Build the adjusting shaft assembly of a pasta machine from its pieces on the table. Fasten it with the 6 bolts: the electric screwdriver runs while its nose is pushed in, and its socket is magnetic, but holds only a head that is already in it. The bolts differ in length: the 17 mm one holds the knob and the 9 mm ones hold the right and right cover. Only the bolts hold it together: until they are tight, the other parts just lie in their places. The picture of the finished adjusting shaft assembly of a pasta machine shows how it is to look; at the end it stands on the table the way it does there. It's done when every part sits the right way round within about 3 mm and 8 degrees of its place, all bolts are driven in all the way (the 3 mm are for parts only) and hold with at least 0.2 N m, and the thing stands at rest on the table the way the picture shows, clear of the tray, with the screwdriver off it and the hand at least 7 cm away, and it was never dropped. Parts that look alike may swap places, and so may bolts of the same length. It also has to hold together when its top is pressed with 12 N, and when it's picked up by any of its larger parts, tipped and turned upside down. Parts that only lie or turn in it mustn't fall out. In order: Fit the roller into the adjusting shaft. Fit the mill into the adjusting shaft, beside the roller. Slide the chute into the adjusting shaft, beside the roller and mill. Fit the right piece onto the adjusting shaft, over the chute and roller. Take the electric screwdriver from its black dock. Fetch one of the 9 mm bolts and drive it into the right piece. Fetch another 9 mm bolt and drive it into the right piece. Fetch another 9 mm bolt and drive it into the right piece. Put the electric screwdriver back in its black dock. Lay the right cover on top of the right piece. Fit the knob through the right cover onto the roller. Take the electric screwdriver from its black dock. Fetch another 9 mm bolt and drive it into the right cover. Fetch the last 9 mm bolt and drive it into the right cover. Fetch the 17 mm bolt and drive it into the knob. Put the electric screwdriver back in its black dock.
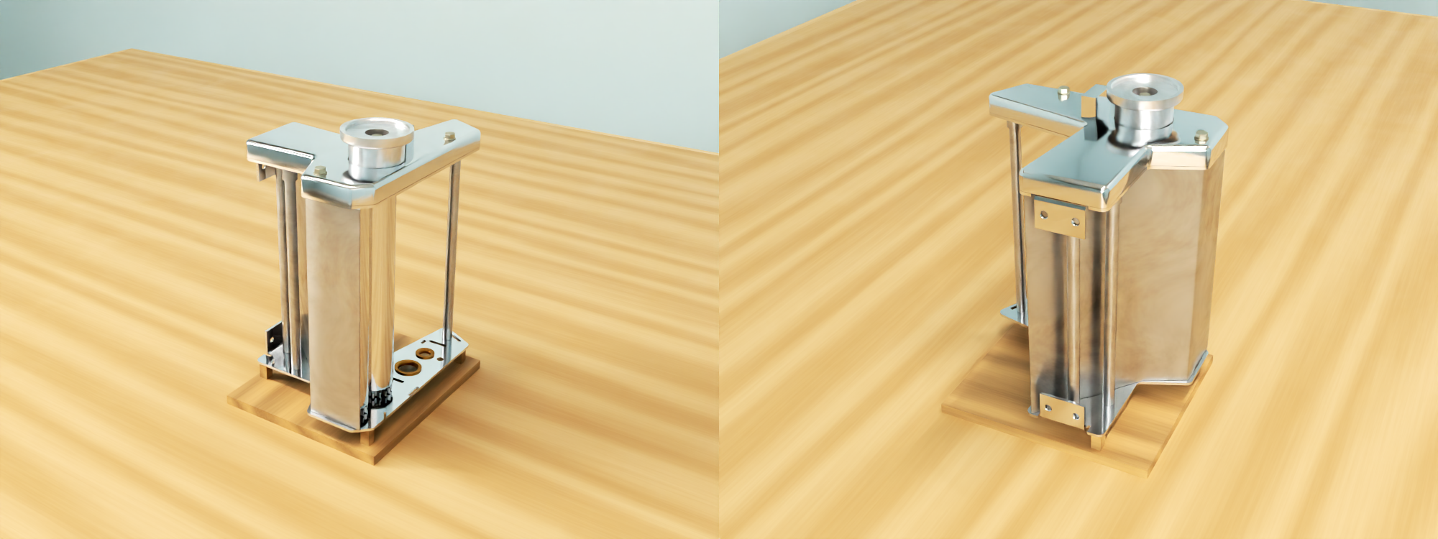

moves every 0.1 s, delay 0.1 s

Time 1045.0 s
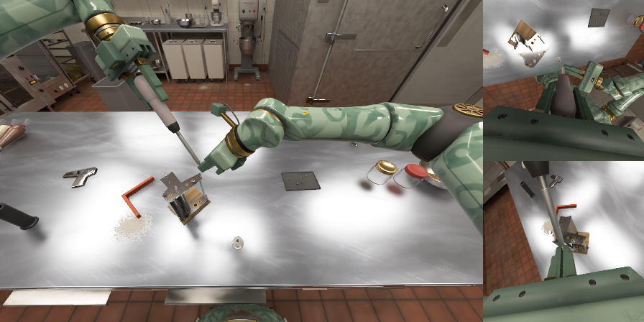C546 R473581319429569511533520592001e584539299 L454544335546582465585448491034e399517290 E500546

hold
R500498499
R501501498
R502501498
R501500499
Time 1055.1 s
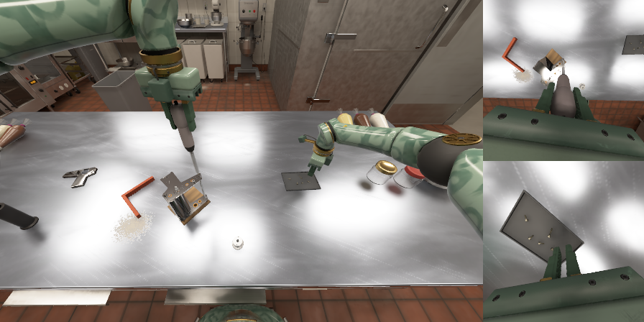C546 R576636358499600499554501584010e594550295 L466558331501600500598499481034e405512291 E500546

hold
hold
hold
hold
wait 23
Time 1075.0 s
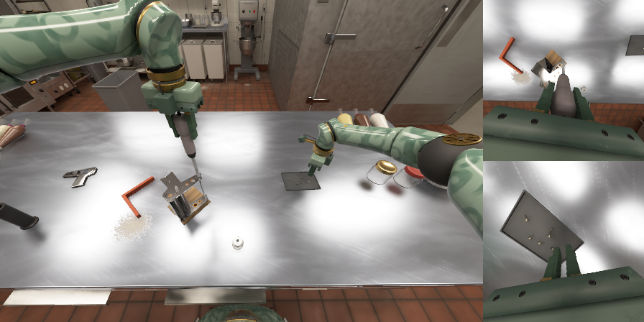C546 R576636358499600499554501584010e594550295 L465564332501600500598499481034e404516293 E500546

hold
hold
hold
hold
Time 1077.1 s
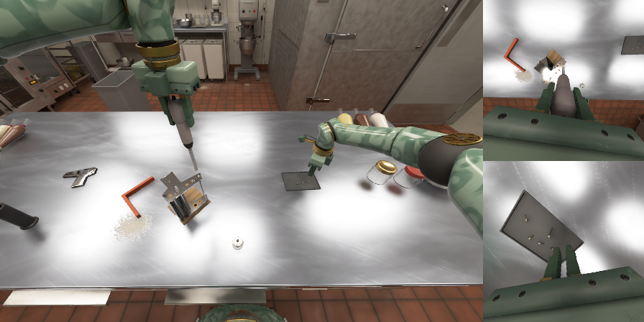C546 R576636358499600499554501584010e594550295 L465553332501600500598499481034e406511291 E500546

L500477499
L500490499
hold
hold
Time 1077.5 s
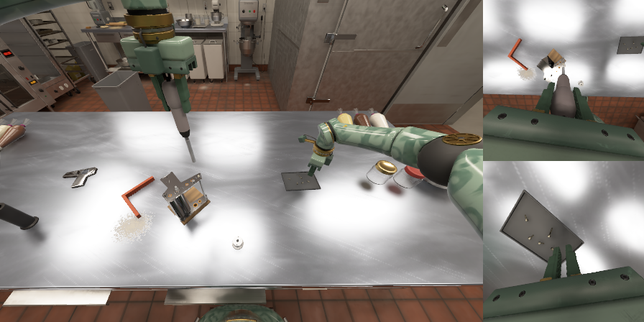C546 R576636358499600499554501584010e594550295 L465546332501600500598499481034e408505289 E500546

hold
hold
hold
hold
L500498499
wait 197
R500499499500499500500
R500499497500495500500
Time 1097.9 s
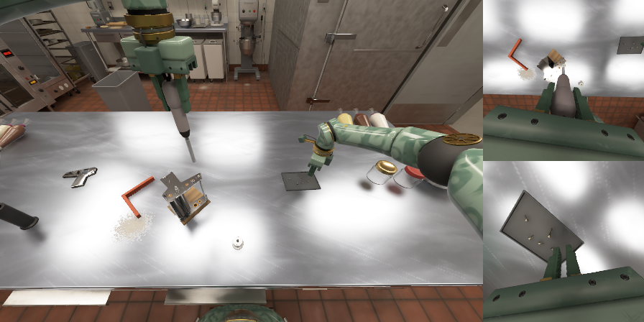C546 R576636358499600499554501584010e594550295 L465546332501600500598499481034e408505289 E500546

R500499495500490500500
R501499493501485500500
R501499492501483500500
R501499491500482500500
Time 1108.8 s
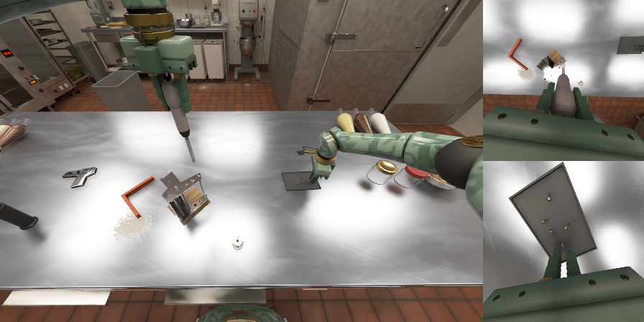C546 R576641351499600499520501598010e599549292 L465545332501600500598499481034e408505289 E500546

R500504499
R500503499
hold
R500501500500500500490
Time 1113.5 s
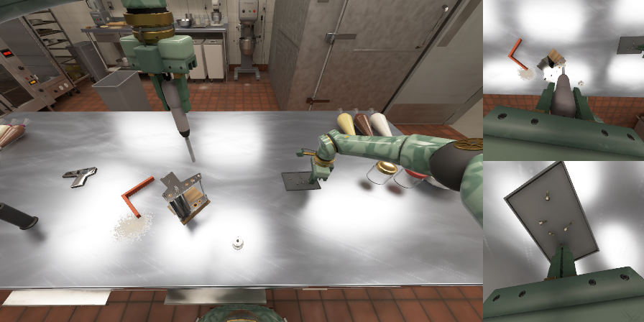C546 R576642351499600500520501598002e598551292 L465545332501600500598499481034e408505289 E500546

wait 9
R500497499 L501500500500500499500
R500489499 L503502501501500497500
R497478499500500501500 L505503502502500494500
R488467498500499504500 L506503502502500493500
R476465496500497508500 L507505502502500492500
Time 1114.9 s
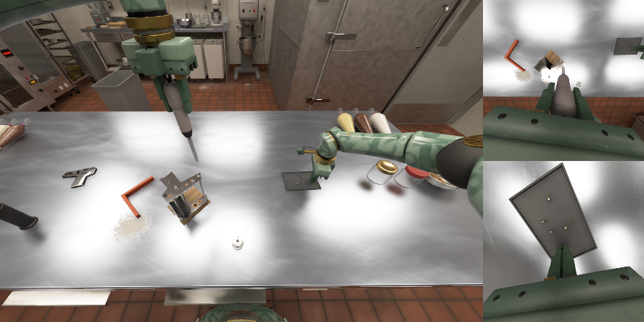C546 R576640351499600500520500598002e600548291 L466546332504600501598497481034e406507289 E500546

R462472496500495512500 L508507502502500491500
R453479495501494515500 L509507502502500490500
R449482494501494517500 L509507503502500490500
R450482493501494518500 L509506503503500490500
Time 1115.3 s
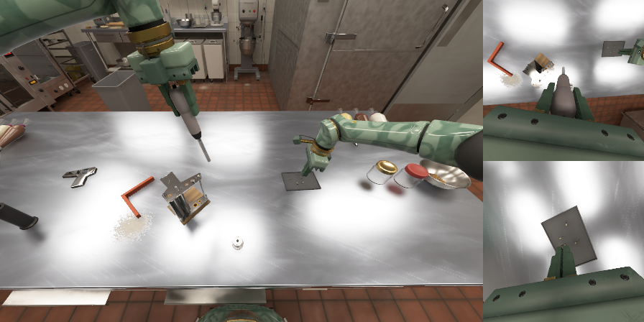C546 R561626350484599500513502599002e602543291 L470549334518598504597483481034e403514290 E500546

R450483493502494518500 L510506503503500489500
R450482493503494517500 L509506503502500489500
R450482493503494517500 L509506504502500490500
R449482494503495518500 L510506503503500490500
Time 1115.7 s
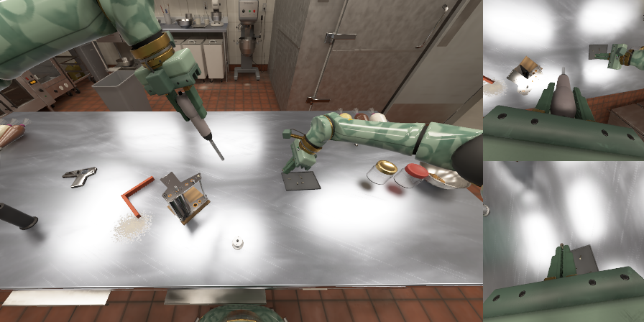C546 R540619347460592500504501600002e602545290 L474553336533594507593469480034e399521291 E500546

R450482494504495518500 L510506502503500489500
R451481494504495517500 L509507502502500490500
R451481494504495517500 L508509502501500493500
R457481495504496514500 L508510502501500496500
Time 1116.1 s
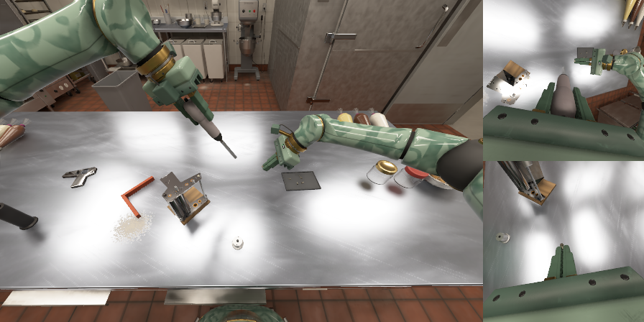C546 R519611345439579501496496600002e600550291 L478556337546588510587456479034e396529291 E500546

R470479496503498508500 L508510502
R483482496e496492504 L507508502501501498500
R493490498500500501500 L503504500
hold
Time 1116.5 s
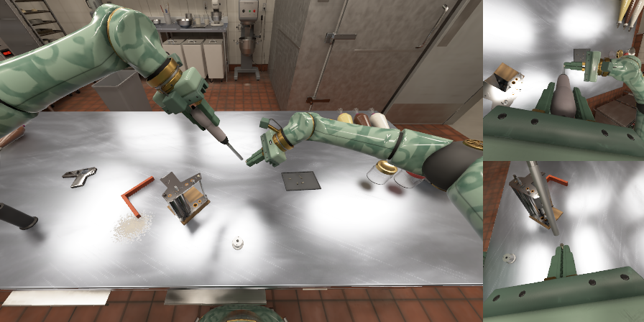C546 R505603343429571502494492599002e596551293 L482560338550586511585453478034e397533291 E500546

hold
hold
R500499499
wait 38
R500499499501499500500
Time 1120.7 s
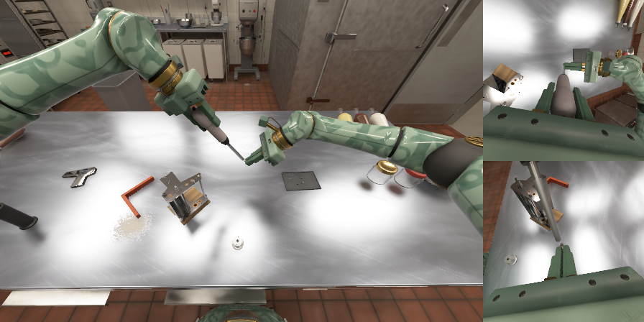C546 R505602343429571501494492599002e596551293 L482561338550586511585453478034e397533291 E500546

R499498498506496501500
R497496497510494501500
R497495498512493501500
R498495499511494501500
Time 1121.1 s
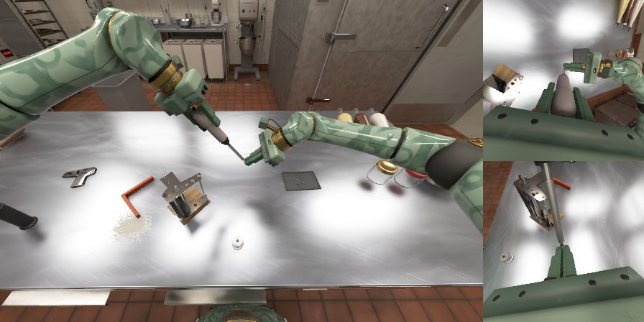C546 R504601343428570504488482598002e597551293 L482561338550586511585453478034e397533291 E500546

R498496499507496500500
R498496499
R497497500
hold
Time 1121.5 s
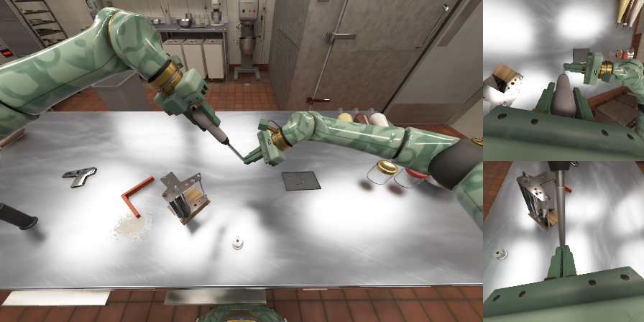C546 R503600343428569506483474595002e598551292 L482560338550586511585453478034e397533291 E500546

R500497501500500501500
R501497501
R500498501
R498499501499501500500
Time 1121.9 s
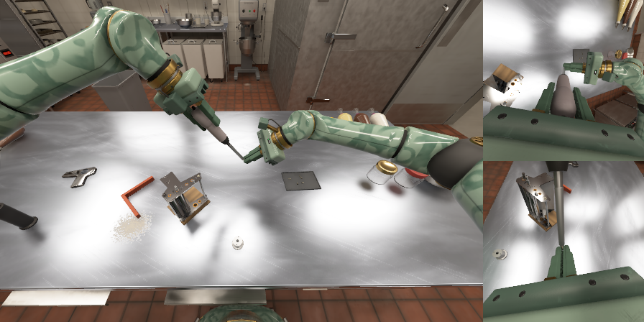C546 R503600343428569506483474595002e597550293 L482560338550586512585453477034e397533291 E500546

R499499500495503500500 L501500499
R500498498490506500500
R500498497488507500500
R499498496489507500500
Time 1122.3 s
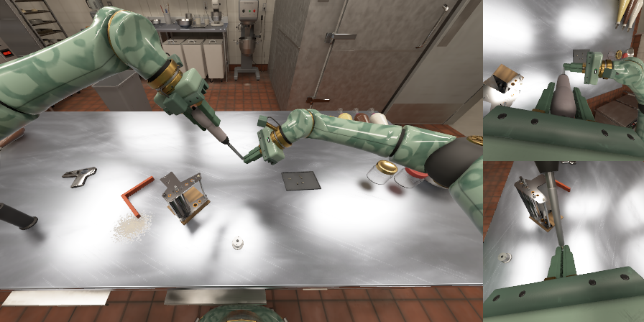C546 R503600343429570503488484598002e596550293 L482560338550586512585453477034e397533291 E500546

R498497497493504501500
R498496497
R497495498
R497494498
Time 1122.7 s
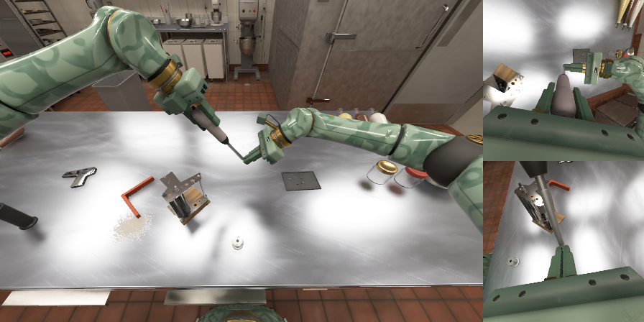C546 R503600342429570501493492599002e596550294 L482560338550586511585453478034e397533291 E500546

R497495498
hold
hold
R498497499500500501500
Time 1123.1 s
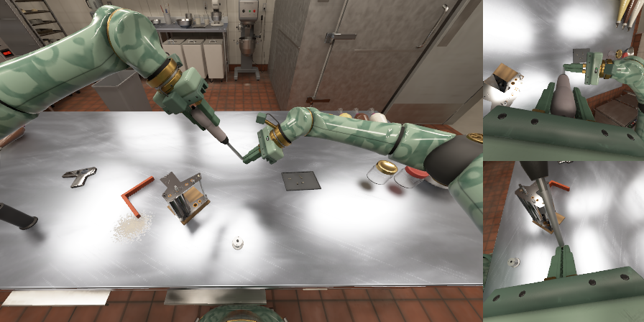C546 R503599342429570501493492599002e596549294 L481560338550586511585453478034e397533291 E500546

R500499499
R501501499
hold
hold
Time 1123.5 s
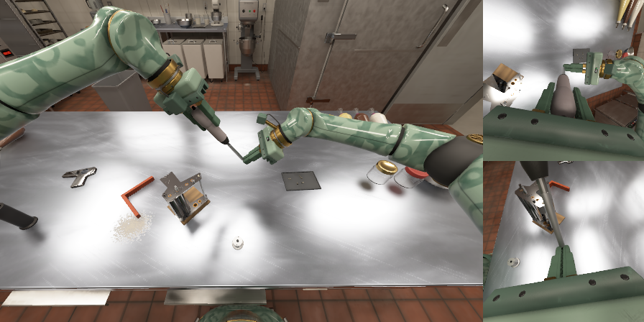C546 R503599342428570501493492599002e596550294 L482560338550586511585453478034e397533291 E500546

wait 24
R500499500
R500500500
R500501499500500500514
R500501499500500500508
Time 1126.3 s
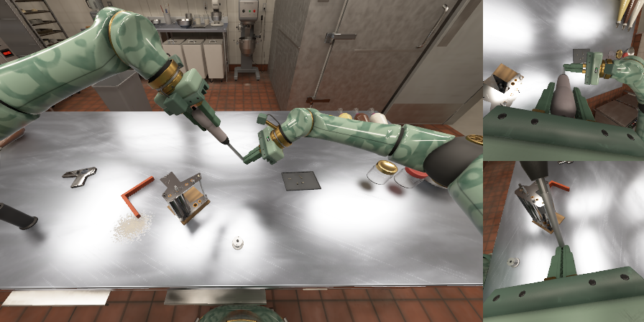C546 R503599342428570501493492599002e596550293 L482561338550586511585453478034e397533291 E500546

hold
hold
R504500499
R514503500
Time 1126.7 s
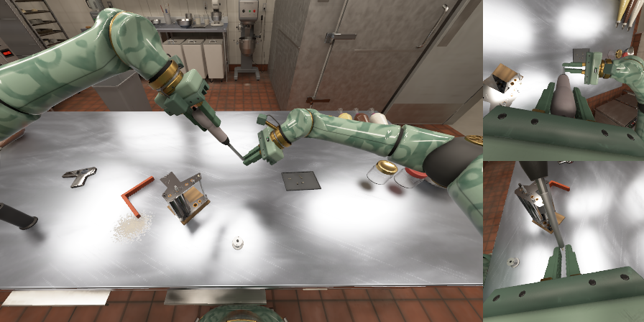C546 R503600342428570501493492599010e596550293 L482561338550586511585453477034e397533291 E500546

R525507502501500498500
R537512503502498494500
R543516504504496489500 L498496499
R544521505505494486500 L492491498500500502500
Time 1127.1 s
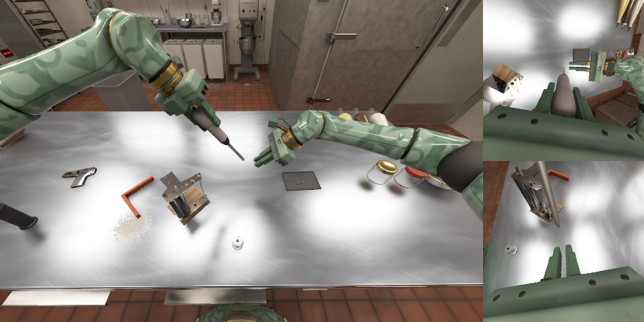C546 R515604343432574501491490599010e601550291 L482561338550586511585453478034e397533291 E500546

R543525505505493484500 L483487497499499504500
R542526505504492482500 L470486495498499509500
R542525506504492482500 L460487493497500514500
R541525506504492482500e496491503 L456487492496500516500
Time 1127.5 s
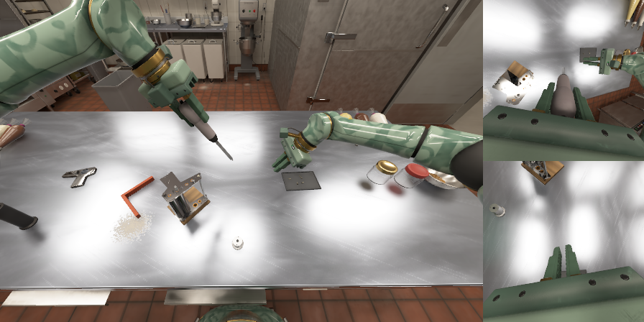C546 R533614346451587500478487597010e603547290 L472556337542590509590461479034e395529289 E500546

R542525506503492482500 L455487491496500516500
R541524506503492482500 L456486490496500516500
R541524505502492483500 L456487491496500517500
R542523506502492483500 L456487492496500517500
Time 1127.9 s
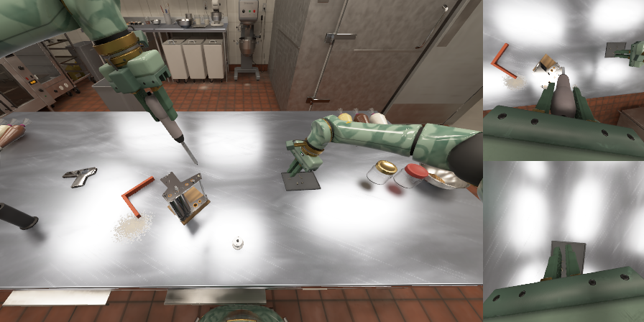C546 R551626348475597500464491593010e602545291 L454552334519598504596482480034e392518285 E500546

R540521505501492483500 L462493493497500514500
R533517504501493485500 L474505495498499510500
R524512503500495489500 L487517497
R513507501500497494500 L496522498499500502500
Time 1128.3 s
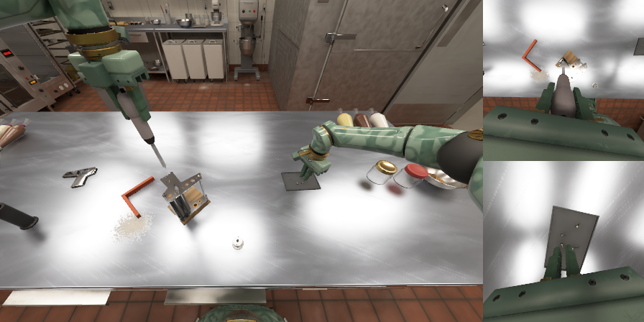C546 R567634350496600499453499588010e599546293 L440552332501600501598499481034e390512280 E500546

L499519498
L500510498
hold
hold
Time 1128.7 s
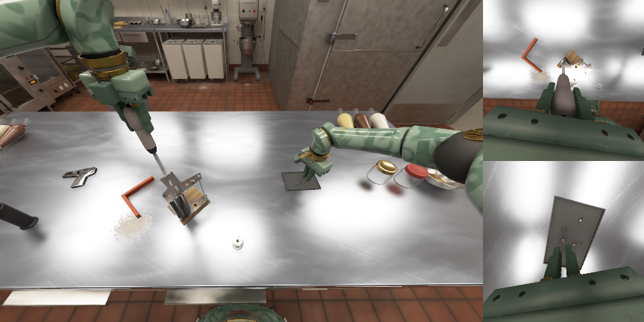C546 R569635351500600499451501587010e598546293 L439559331500600500598500481034e388515280 E500546

R500499500 L500498499
hold
hold
hold
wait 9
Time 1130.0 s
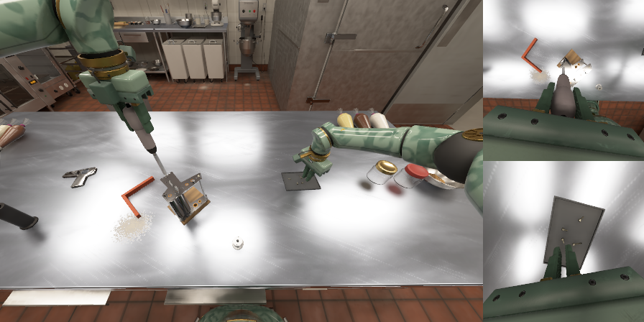C546 R569635351500600499451501587010e598546293 L439559331500600500598500481034e388515280 E500546

hold
hold
hold
hold
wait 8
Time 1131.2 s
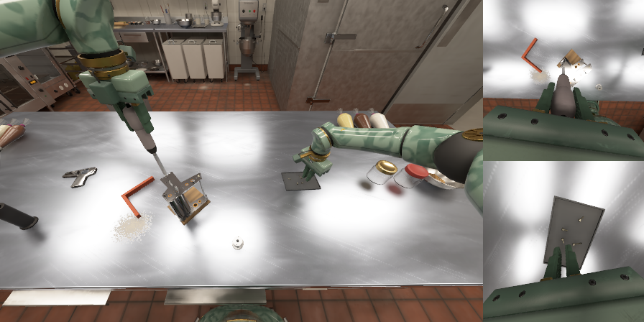C546 R569635351500600499451501587010e598546293 L439559331500600500598500481034e388515280 E500546

hold
hold
hold
hold
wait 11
